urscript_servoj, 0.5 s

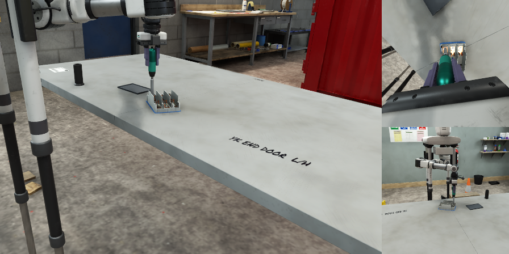R joints 61 97 -91 122 -85 86 -14, 647 0 930, 0 0 -100, 97 -25 0, 31. Torso joints 654. Base. Camera -194 -1081 1210, 65 65 -38, 72 -70 4
servoj([1.0691, 1.6898, -1.5860, 2.1363, -1.4755, 1.4980, -0.2510])
rq_move(184)
set_torso([0.654])
set_base([0.000, 0.000, 0.0000])

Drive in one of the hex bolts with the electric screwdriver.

servoj([1.0657, 1.6894, -1.5913, 2.1342, -1.4765, 1.5006, -0.2505])
rq_move(254)
set_base([0.000, 0.000, -0.0001])
